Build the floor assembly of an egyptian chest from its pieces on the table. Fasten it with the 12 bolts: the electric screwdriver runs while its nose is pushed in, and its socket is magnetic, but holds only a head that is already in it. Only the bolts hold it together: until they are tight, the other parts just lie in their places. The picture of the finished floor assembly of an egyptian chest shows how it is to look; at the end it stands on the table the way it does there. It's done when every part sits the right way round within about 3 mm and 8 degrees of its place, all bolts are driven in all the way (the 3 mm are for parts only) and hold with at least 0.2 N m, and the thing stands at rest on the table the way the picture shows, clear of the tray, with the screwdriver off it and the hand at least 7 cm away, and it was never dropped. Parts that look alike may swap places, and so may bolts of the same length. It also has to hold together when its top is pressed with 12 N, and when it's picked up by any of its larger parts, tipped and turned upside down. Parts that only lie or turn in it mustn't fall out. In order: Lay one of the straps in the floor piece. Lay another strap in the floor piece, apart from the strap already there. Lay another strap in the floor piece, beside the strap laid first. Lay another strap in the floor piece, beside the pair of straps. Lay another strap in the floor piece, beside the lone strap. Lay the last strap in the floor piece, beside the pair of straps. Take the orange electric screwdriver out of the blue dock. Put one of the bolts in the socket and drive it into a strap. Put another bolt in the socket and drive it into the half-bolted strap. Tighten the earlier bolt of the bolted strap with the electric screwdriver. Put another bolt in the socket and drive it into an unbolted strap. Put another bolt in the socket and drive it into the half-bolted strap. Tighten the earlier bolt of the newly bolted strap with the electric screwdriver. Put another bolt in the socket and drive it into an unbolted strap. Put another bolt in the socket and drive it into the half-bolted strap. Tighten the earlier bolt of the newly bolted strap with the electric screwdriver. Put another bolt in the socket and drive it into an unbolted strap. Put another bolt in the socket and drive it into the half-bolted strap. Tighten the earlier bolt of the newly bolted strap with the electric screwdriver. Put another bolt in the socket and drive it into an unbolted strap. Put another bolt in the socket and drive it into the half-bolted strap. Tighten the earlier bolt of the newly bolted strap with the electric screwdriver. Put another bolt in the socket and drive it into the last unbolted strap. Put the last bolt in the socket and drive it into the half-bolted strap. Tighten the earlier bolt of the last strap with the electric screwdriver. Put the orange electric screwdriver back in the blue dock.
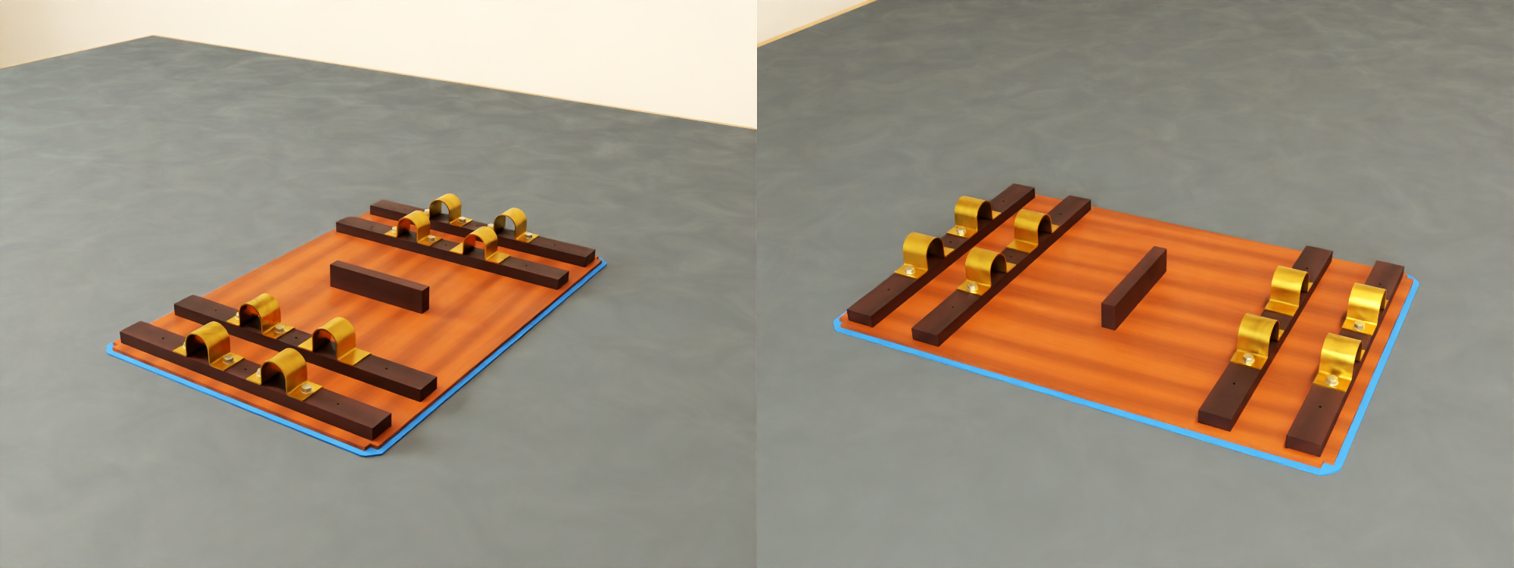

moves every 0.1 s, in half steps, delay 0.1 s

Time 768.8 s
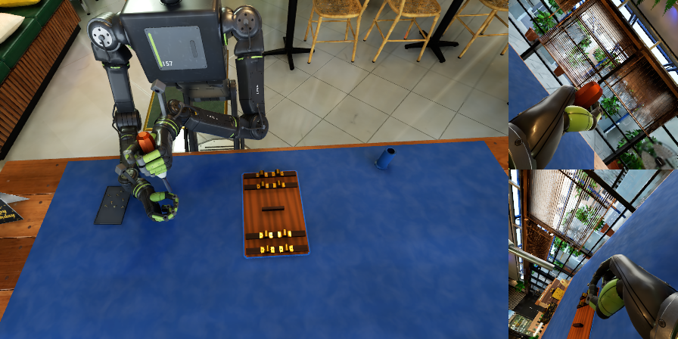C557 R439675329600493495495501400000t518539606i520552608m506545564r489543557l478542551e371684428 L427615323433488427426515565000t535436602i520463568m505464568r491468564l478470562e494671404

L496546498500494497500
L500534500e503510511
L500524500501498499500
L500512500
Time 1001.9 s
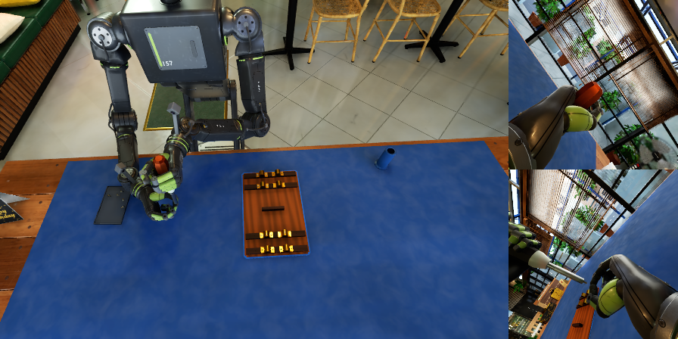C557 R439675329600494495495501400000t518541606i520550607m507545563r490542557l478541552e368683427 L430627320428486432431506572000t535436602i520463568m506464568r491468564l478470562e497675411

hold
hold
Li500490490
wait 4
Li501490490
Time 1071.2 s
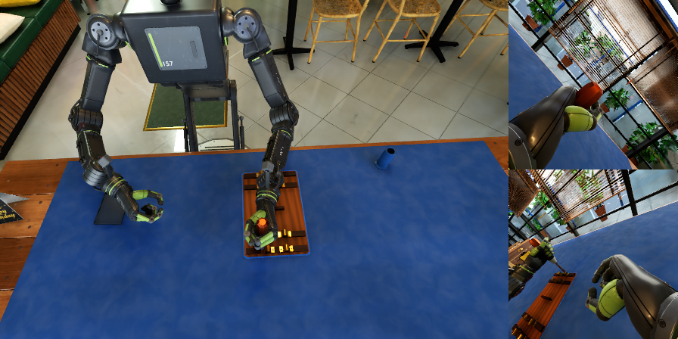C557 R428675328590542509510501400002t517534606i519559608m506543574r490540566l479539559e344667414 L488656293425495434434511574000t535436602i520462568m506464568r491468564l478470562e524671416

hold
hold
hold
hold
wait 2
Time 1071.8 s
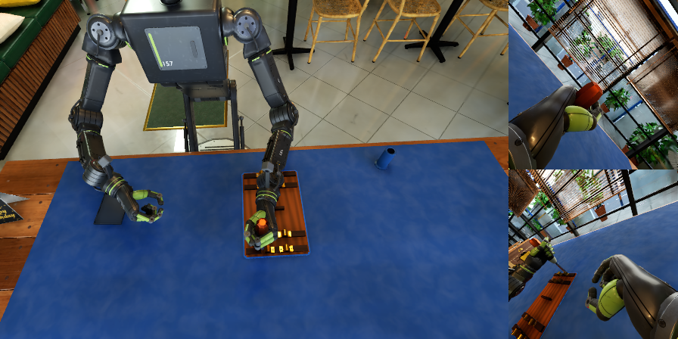C557 R428675328590542509510501400002t517534606i519559608m506543574r490540566l479539559e344667414 L488656293425495434434511574000t535436602i520462568m506464568r491468564l478470562e524671416

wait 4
Li500491489
hold
hold
hold
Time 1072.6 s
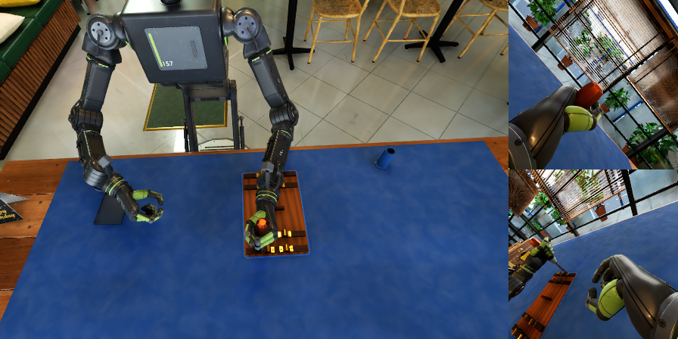C557 R428675328590542509510501400002t517534606i519559608m506543574r490540566l479539559e344667414 L488656293425495434434511574000t535436602i520463568m506464568r491468564l478470562e524671416

hold
Li501490490
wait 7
Li502491490
hold
hold
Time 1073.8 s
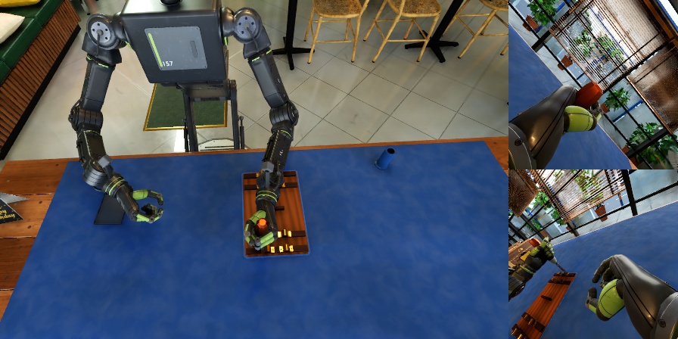C557 R428675328590542509510501400002t517534606i519559608m506543574r490540566l479539559e344667414 L488656293425495434434511574000t535436602i520463568m506464568r491468564l478470562e524671416

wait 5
Lm499490490
Li501490490r498489490
hold
hold
hold
hold
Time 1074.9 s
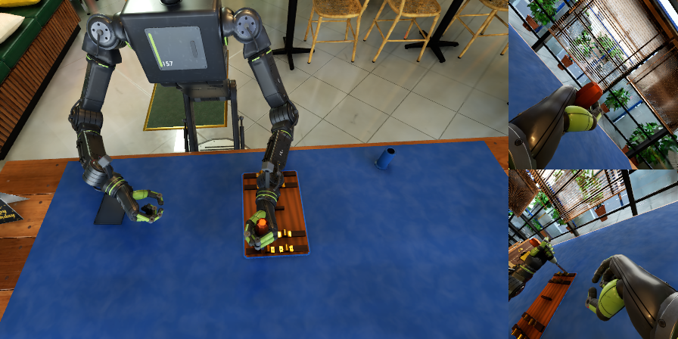C557 R428675328590542509510501400002t517534606i519559608m506543574r490540566l479539559e344667414 L488656293425495434434511574000t535436602i520463568m505464568r490468564l478470562e524671416

hold
hold
hold
Lm500490491r499489490
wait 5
Lm500490490
Li501490489r499489489
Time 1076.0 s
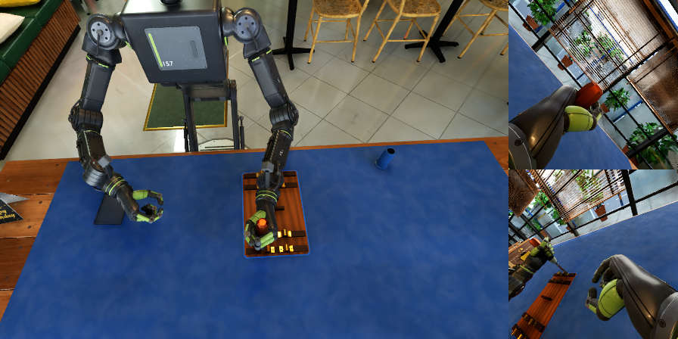C557 R428675328590542509510501400002t517534606i519559608m506543574r490540566l479539559e344667414 L488656293425495434434511574000t535436602i520462568m505464568r491468564l478470562e524671416

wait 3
L500498503
L500500503
L500502503
L500506503
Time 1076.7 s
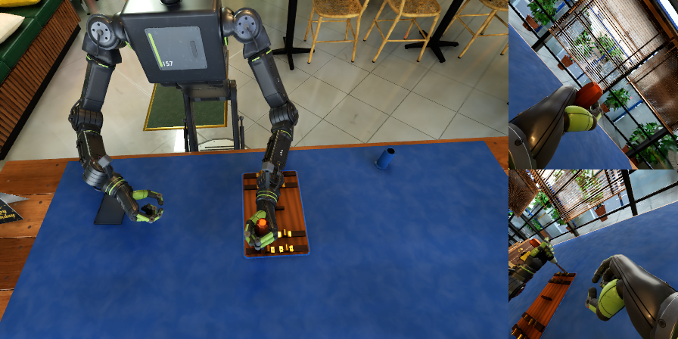C557 R428675328590542509510501400002t517534606i519559608m506543574r490540566l479539559e344667414 L488656293425495434434511574000t535436602i520463568m505464568r491468564l478470562e523672416

L500508503
L499508501
L497506503
L499504501
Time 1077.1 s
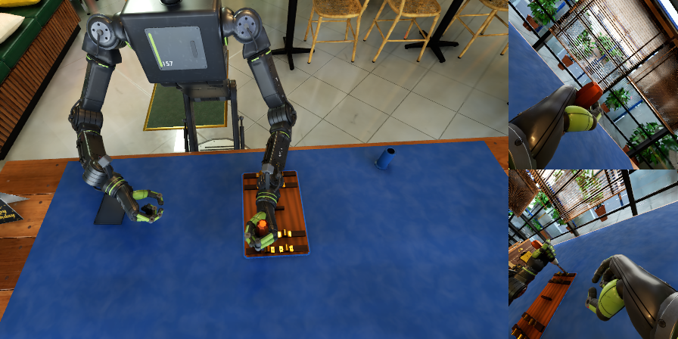C557 R428675328590542509510501400002t517534606i519559608m506543574r490540566l479539559e344667414 L488659293425495434434511574000t535436602i520463568m505464568r491468564l478470562e521673417

L500502500
L501500501
hold
L500498503
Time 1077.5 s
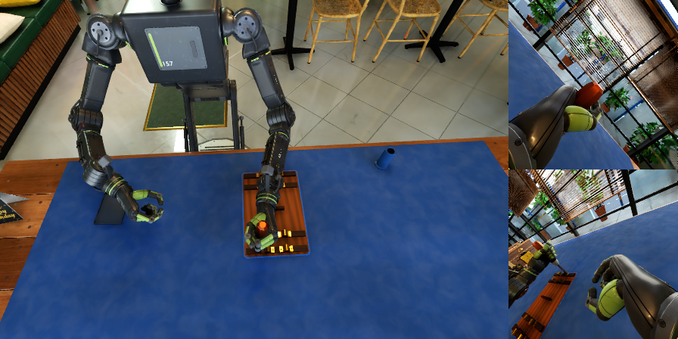C557 R428675328590542509510501400002t517534606i519559608m506543574r490540566l479539559e344667414 L488660293425495434434511574000t535436602i520463568m505464568r491468564l478470562e521673417

L498498504
Li501490490
L497498503
hold
L496498501
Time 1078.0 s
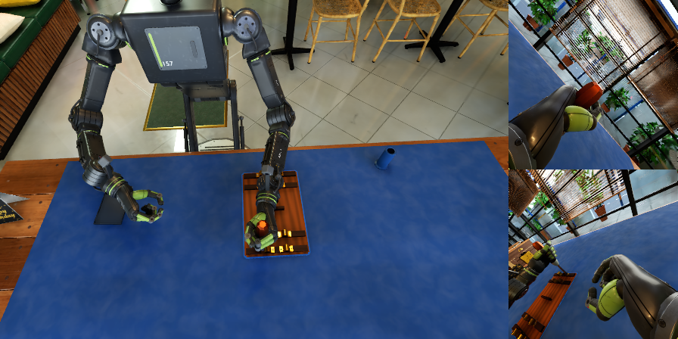C557 R428675328590542509510501400002t517534606i519559608m506543574r490540566l479539559e344667414 L488660293425495434434511574000t535436602i520463568m505464568r491468564l478470562e520673417

L497498500
hold
Lm501490491
hold
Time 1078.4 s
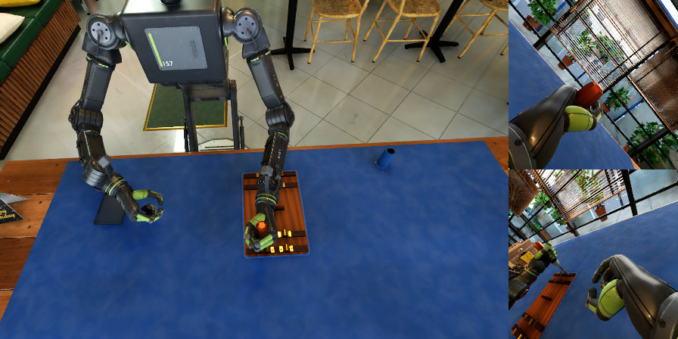C557 R428675328590542509510501400002t517534606i519559608m506543574r490540566l479539559e344667414 L488661293425495434434511574000t535436602i520463568m505464568r491468564l478470562e520673417

L500496503
hold
L501498504m500490490
hold
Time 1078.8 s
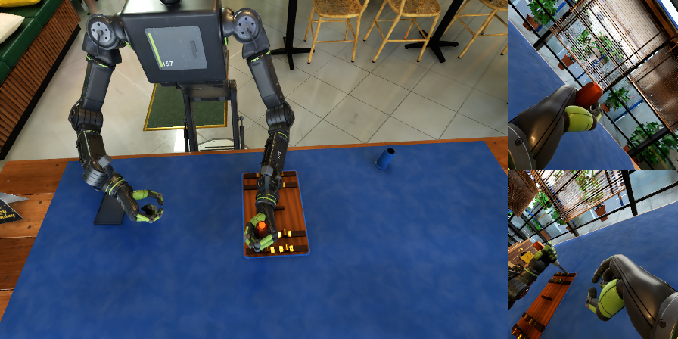C557 R428675328590542509510501400002t517534606i519559608m506543574r490540566l479539559e344667414 L488661293425495434434511574000t535436602i520462568m506464568r491468564l478470562e520674417

hold
Lm499490490
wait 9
Lm500490491
hold
hold
hold
hold
hold
hold
L500496500
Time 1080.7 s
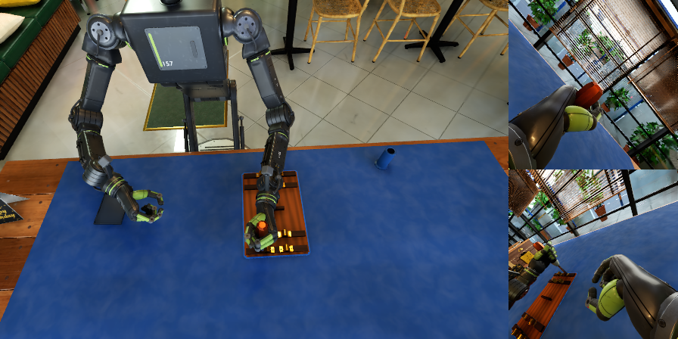C557 R428675328590542509510501400002t517534606i519559608m506543574r490540566l479539559e344667414 L488661293425495434434511574000t535436602i520462568m505464568r491468564l478470562e520674417

L500498500
hold
L501498501m500490490
L501498504
